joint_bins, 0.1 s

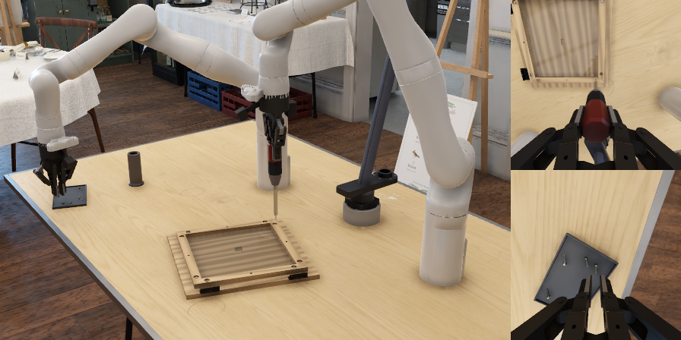R joints -37 61 -30 61 29 65 108, 631 -588 51, 0 0 -100, 98 17 0, 12. L joints 60 23 -11 93 5 65 -52, 233 -77 232, 0 1 -100, -34 -94 -1, 32. Camera 1166 1222 821, -52 -77 -37, -83 56 -2

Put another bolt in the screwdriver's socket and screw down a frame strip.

128 128 128 128 128 128 128 35 128 128 128 128 128 128 128 67
